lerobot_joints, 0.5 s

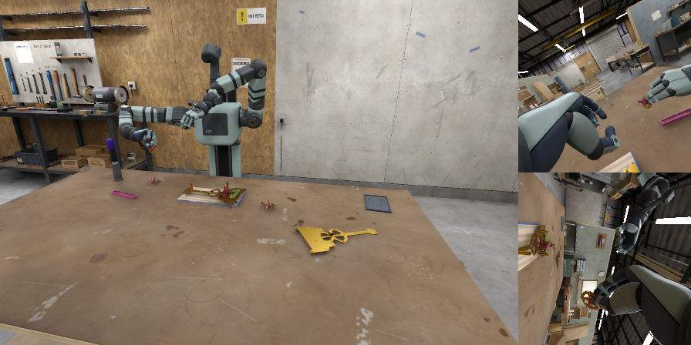R joints 124 78 45 116 -13 -20 -133, 524 -199 219, 79 42 -45, -11 82 56, 0, tips 12 34 104, 19 45 105, 6 43 105, -9 36 47. L joints 154 12 59 120 38 13 21, 467 -65 281, 26 -43 -86, -94 9 -33, 8, tips 15 -25 91, 15 -54 92, 5 -37 62, -9 -34 55. Torso joints 605. Base. Camera 1681 362 526, -94 -7 -34, -7 100 0
{"right_j1.pos": 124.0, "right_j2.pos": 78.0, "right_j3.pos": 45.0, "right_j4.pos": 116.0, "right_j5.pos": -12.5, "right_j6.pos": -20.1, "right_j7.pos": -133.3, "right_grip.pos": 0, "right_thumb_x.pos": 12.4, "right_thumb_y.pos": 34.0, "right_thumb_z.pos": 104.3, "right_index_x.pos": 19.4, "right_index_y.pos": 44.6, "right_index_z.pos": 105.0, "right_middle_x.pos": 6.2, "right_middle_y.pos": 42.6, "right_middle_z.pos": 105.1, "right_ring_x.pos": -8.7, "right_ring_y.pos": 36.2, "right_ring_z.pos": 46.7, "left_j1.pos": 154.4, "left_j2.pos": 12.0, "left_j3.pos": 59.4, "left_j4.pos": 120.2, "left_j5.pos": 37.7, "left_j6.pos": 13.2, "left_j7.pos": 21.5, "left_grip.pos": 10, "left_thumb_x.pos": 14.6, "left_thumb_y.pos": -24.9, "left_thumb_z.pos": 90.6, "left_index_x.pos": 14.5, "left_index_y.pos": -54.2, "left_index_z.pos": 91.8, "left_middle_x.pos": 5.5, "left_middle_y.pos": -36.5, "left_middle_z.pos": 62.0, "left_ring_x.pos": -8.7, "left_ring_y.pos": -33.7, "left_ring_z.pos": 55.3, "t1.pos": 605.0, "forward.pos": 0.0, "left.pos": 0.0, "turn_left.pos": 0.0}

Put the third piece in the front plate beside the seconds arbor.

{"right_j1.pos": 107.3, "right_j2.pos": 75.5, "right_j3.pos": 44.5, "right_j4.pos": 116.0, "right_j5.pos": -47.8, "right_j6.pos": -25.0, "right_j7.pos": -137.2, "right_grip.pos": 0, "right_thumb_x.pos": 12.9, "right_thumb_y.pos": 47.0, "right_thumb_z.pos": 99.3, "right_index_x.pos": 18.1, "right_index_y.pos": 39.6, "right_index_z.pos": 102.9, "right_middle_x.pos": 4.4, "right_middle_y.pos": 34.5, "right_middle_z.pos": 100.2, "right_ring_x.pos": -8.7, "right_ring_y.pos": 36.1, "right_ring_z.pos": 46.8, "left_j1.pos": 155.8, "left_j2.pos": 6.6, "left_j3.pos": 67.6, "left_j4.pos": 112.4, "left_j5.pos": 42.8, "left_j6.pos": 11.3, "left_j7.pos": 9.3, "left_grip.pos": 10, "left_thumb_x.pos": 14.7, "left_thumb_y.pos": -24.7, "left_thumb_z.pos": 90.6, "left_index_x.pos": 14.2, "left_index_y.pos": -54.3, "left_index_z.pos": 91.8, "left_middle_x.pos": 4.7, "left_middle_y.pos": -37.0, "left_middle_z.pos": 61.8, "left_ring_x.pos": -8.7, "left_ring_y.pos": -33.8, "left_ring_z.pos": 54.5, "t1.pos": 604.3, "forward.pos": 0.0, "left.pos": -0.2, "turn_left.pos": 0.0}
